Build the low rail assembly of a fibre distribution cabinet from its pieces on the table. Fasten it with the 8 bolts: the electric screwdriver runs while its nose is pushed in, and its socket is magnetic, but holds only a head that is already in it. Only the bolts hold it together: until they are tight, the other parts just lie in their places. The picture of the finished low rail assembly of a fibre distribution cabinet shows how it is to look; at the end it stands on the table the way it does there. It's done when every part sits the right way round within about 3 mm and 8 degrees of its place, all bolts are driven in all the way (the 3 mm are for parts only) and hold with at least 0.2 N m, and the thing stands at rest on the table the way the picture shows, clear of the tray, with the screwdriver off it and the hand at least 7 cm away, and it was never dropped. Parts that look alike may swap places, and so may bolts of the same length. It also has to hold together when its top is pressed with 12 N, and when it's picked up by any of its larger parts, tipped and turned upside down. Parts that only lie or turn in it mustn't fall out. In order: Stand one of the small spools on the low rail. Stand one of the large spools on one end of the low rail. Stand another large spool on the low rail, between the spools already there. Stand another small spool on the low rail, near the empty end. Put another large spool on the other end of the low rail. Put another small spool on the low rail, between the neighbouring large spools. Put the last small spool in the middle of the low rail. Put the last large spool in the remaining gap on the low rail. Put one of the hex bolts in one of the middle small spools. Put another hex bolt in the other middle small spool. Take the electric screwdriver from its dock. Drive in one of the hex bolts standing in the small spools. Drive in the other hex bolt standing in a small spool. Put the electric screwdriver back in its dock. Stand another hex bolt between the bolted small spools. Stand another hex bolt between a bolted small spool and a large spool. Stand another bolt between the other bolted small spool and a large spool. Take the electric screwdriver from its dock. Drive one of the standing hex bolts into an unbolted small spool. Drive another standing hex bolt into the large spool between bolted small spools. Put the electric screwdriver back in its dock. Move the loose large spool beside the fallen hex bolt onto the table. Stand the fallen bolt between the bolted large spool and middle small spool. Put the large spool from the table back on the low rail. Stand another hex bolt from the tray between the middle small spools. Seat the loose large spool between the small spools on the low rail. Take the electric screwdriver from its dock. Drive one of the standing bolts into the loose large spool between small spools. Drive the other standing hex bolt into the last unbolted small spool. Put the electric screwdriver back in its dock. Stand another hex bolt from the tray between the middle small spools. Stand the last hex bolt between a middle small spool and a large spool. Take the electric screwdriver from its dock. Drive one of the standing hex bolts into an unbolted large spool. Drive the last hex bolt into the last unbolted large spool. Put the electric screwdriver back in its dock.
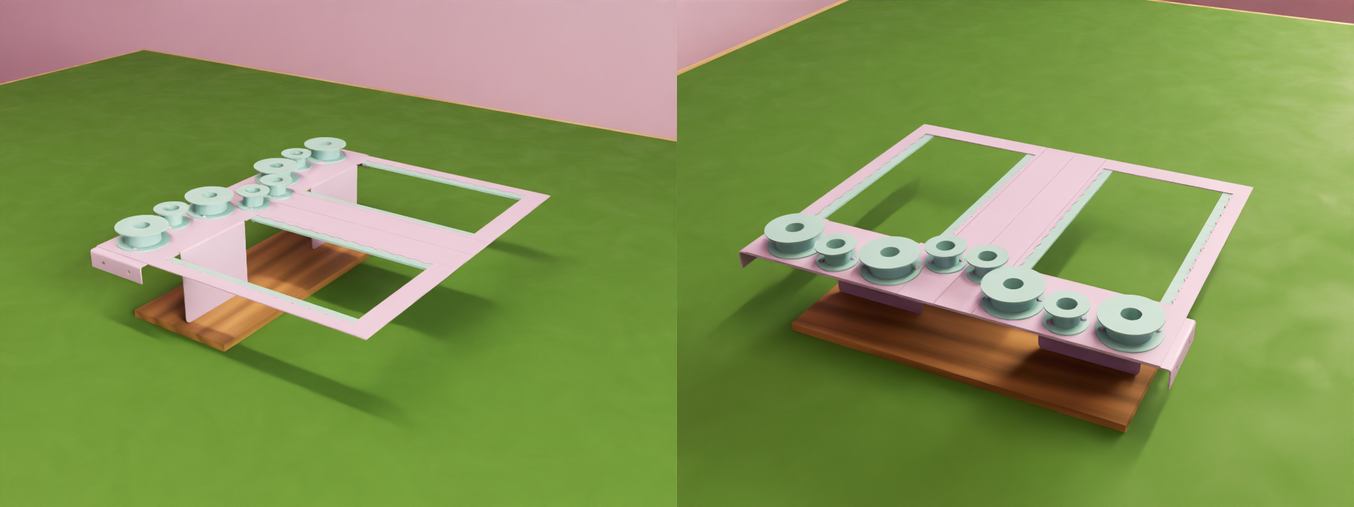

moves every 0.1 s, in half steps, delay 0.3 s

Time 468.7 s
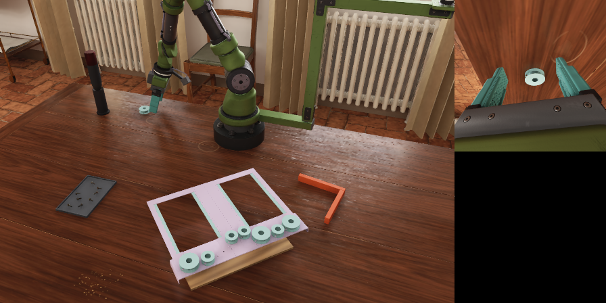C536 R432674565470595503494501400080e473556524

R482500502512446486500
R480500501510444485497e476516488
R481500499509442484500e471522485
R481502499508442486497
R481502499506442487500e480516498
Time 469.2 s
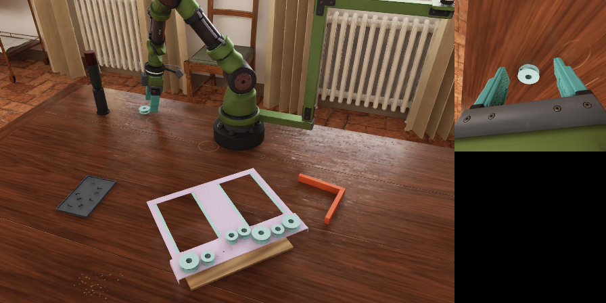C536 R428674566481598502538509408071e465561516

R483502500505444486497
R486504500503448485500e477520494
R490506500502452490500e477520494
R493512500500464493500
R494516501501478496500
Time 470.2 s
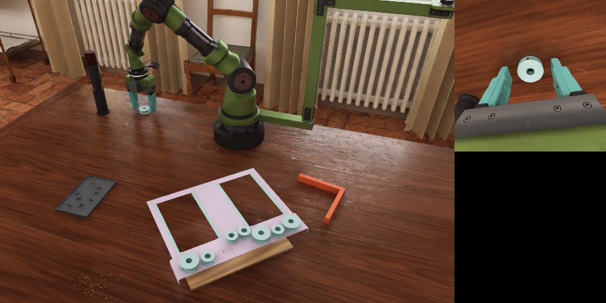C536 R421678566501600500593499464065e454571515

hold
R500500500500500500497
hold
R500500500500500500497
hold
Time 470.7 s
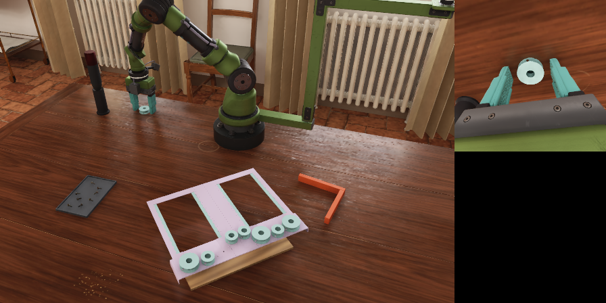C536 R421679566500600500593500463059e453571515

R500500500500500500497
hold
R500500500500500500497
hold
R500500500500500500497
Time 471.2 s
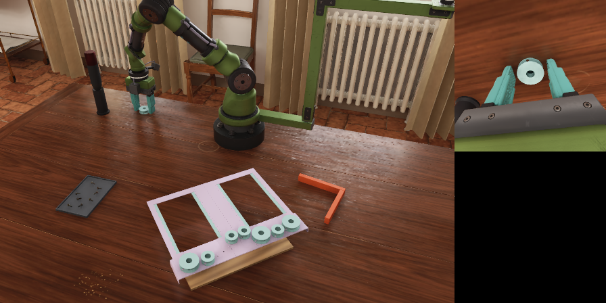C536 R421679566500600500593500464053e453571515

hold
R500500500500500500497
hold
R500500500500500500497
hold
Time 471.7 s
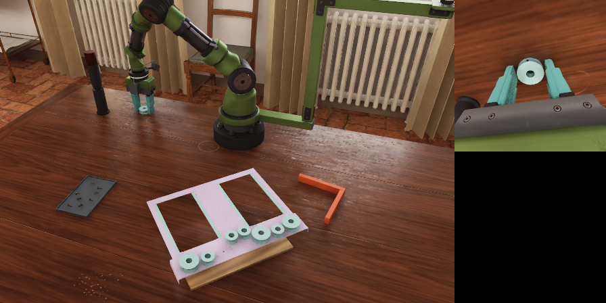C536 R421679566500600500593500464044e453571515

R500500500500500500497
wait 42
R498492499500498500500
R498472499500494500500
R494452491500488500500
R487436474500478500500
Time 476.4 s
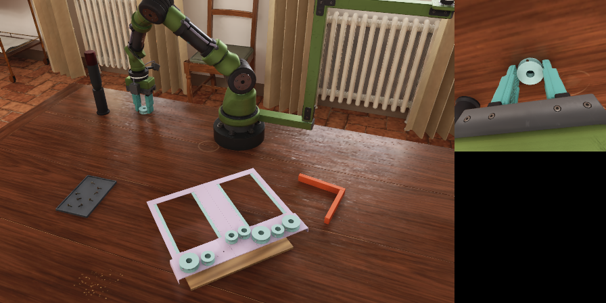C536 R421679566500600500593500464040e453571515

R482428453500470500500
R480432435501466498500
R478446419501464498500e546476466
R481462409498464499500
R485474399498464499500
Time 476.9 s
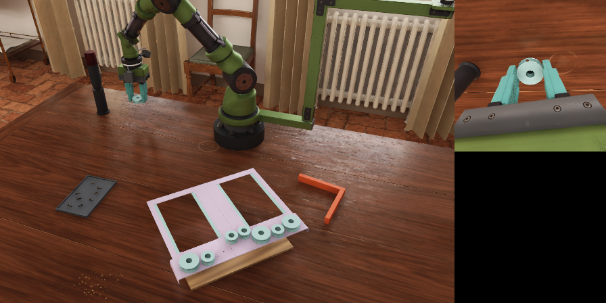C536 R418663558500600501598500482040e462564512

R488484394500462500500
R491494394500462500500
R494500393500464500500e521496473
R500500395500464500500
R510502395498464499500
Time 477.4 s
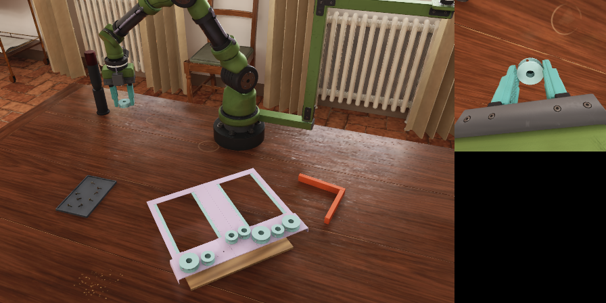C536 R414655531500600501598500518040e474558505

R517502395497464500500
R523502397499464502500
R528500400500464500500
R534500402498462499500e527498479
R540498401498462499500
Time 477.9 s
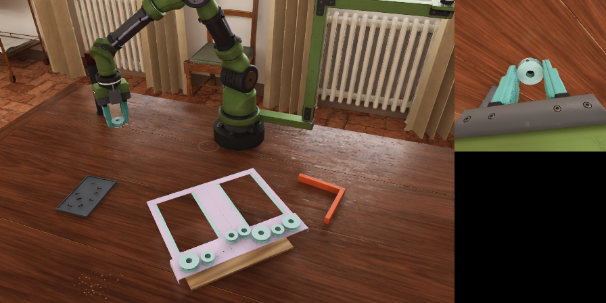C536 R416655502499600501586500551040e481557499

R541498402500464500500
R543498403500464500500
R545498404500464500500
R548498407500464500500
R553498410498464499500
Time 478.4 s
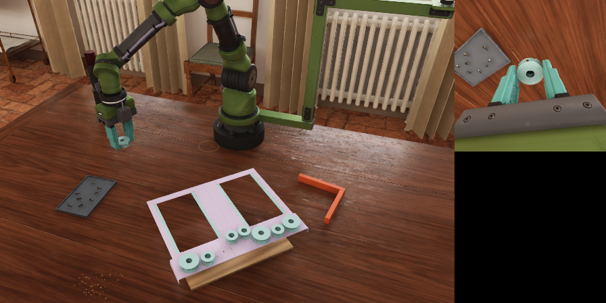C536 R426655474499600501563500578040e488556494

R556500412498464499500
R557502415500464500500
R558500414500462500500
R561498413498462499500
R564500415500464500500e519514469
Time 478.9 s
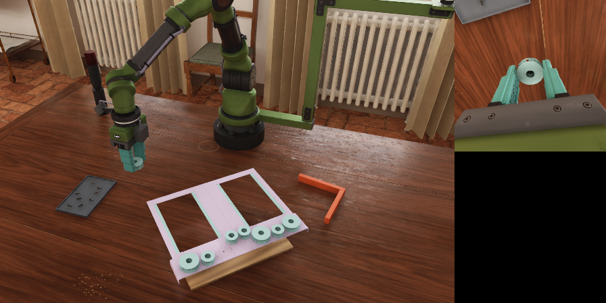C536 R440655449499600501532500595040e493557489

R564500418500464500500
R566500419498464499500
R569496422498464499500
R572496421500464500500
R574498422500464500500
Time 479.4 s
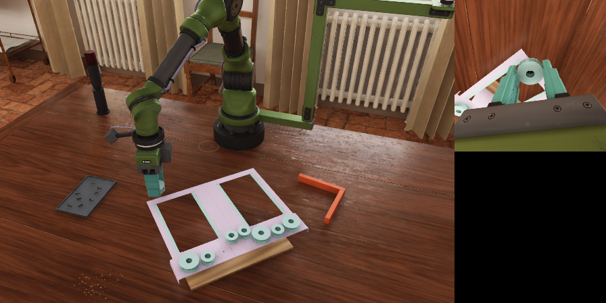C536 R458655425499600501497499600040e498560481

R574498422498462499500e524528463
R573498424498462499500
R572498428499464502500
R571498433499466502500
R566502441500470500500
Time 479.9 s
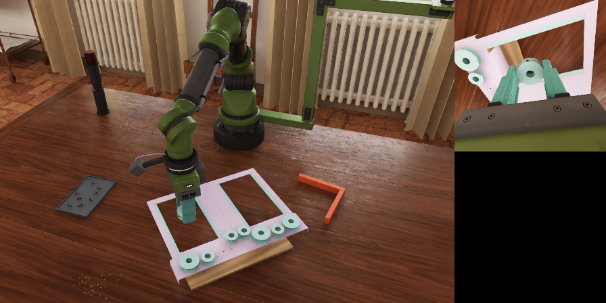C536 R478654403500600500462500592040e503566472

R551512455498476499500
R533520470498482499500
R517522483500490500500
R507518493500496500500
R501508498498498499500
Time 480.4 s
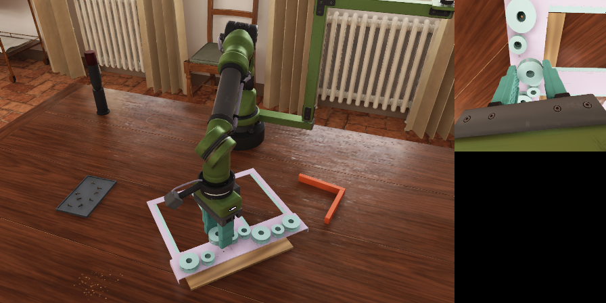C536 R495655387499600500437500578040e507576462

hold
hold
hold
hold
hold
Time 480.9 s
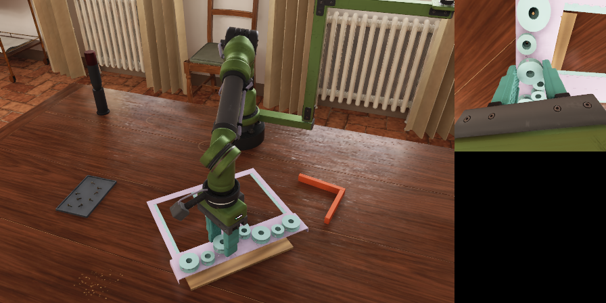C536 R497658386500600500434500576040e507579460

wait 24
R501502498
R503504500
R503506500501500498500
R503506500
R500508500
R500510500
R500510500
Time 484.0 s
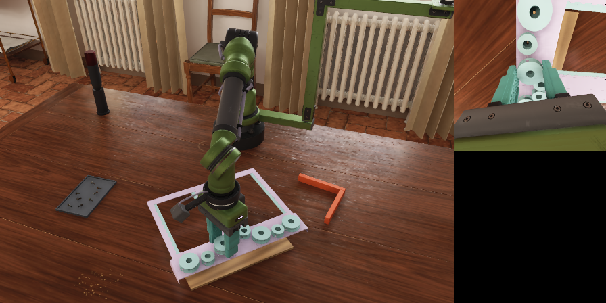C536 R497659386500600500435500576040e507579460

R500508500
R498506499
R498506499
hold
hold
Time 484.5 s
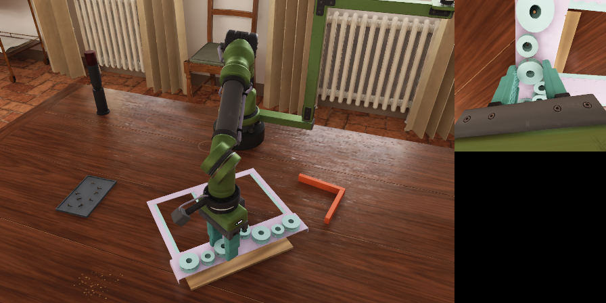C536 R497662386500600500435500576040e507580459

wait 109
R500500500500500500505
hold
hold
hold
R499494502
R498476503500504500500
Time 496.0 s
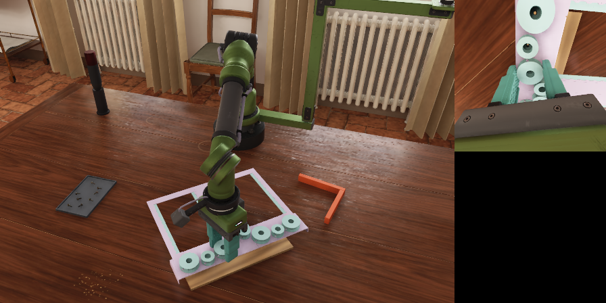C536 R497662386500600500435500576041e507580459

R490466510500508500500
R474468523499510502500
R454478541498514503497
R435488555498520503500e493458539
R425494565499522504500
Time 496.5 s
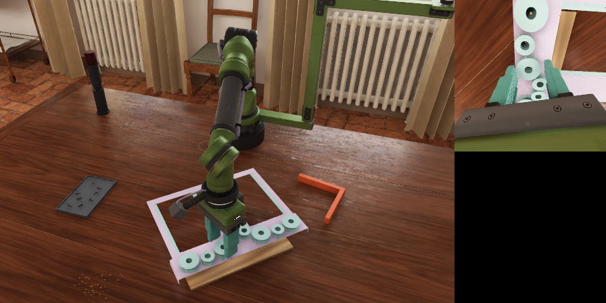C536 R496658387500600500437500578045e507578461

R421496567499524504500
R419498568499524504497
R417502567499524504500
R419502568499524504497
R419500568499524504500
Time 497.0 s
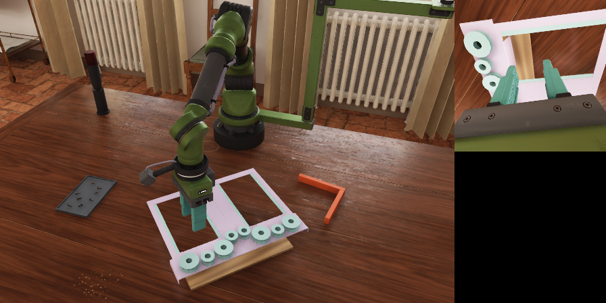C536 R478654402497600498452500588042e504567471

R420500566498524506497
R420500566500524507500
R419502568501524506497e485494514
R417500567499524504500
R415500565499524504497
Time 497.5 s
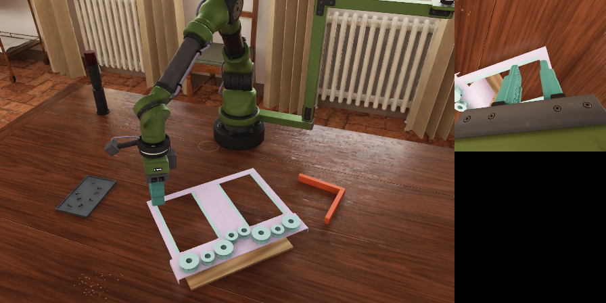C536 R455655421492600498474500597033e498561480

R414500564501524506500
R415502565501524506497
R417506567501524506500
R418514565501524506497
R420524562501524506500e465520488
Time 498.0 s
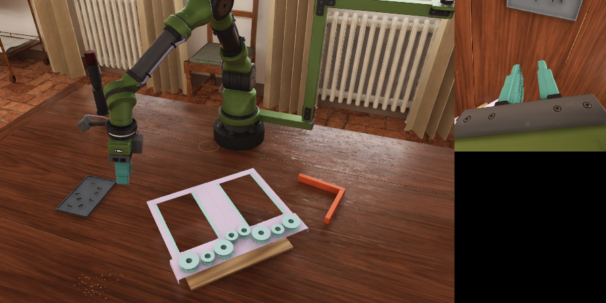C536 R432655439487599500497500600027e491560484

R426538558501524506500
R432548552501522506500
R443552543501520506500
R461554531499518504500
R477548518500514503503
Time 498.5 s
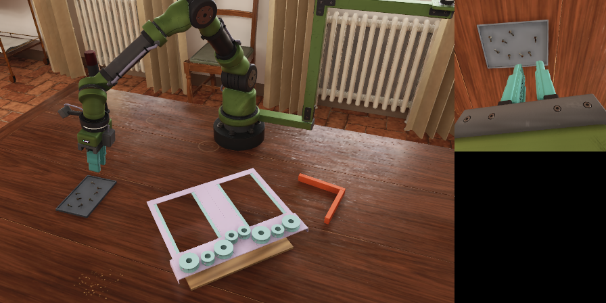C536 R410660457483598504520499598021e481565482

R489534509
R495520504500502503500
R499508502
R500502500500500500497
hold
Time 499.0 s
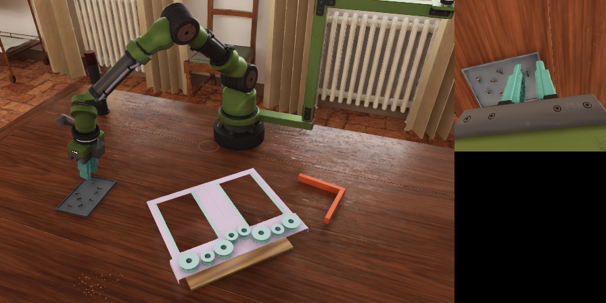C536 R400673464481598507534499594021e472572478

hold
hold
hold
hold
hold
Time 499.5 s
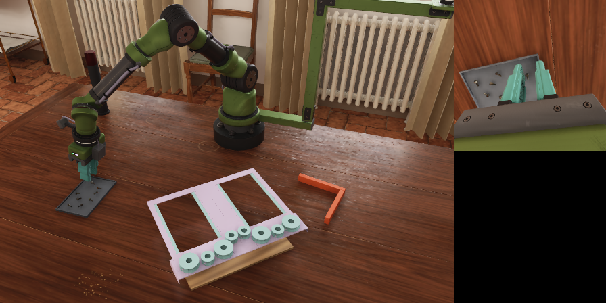C536 R400674465480598507534500594021e472573478

R500500500500500500503
hold
hold
hold
R500500500500500500497
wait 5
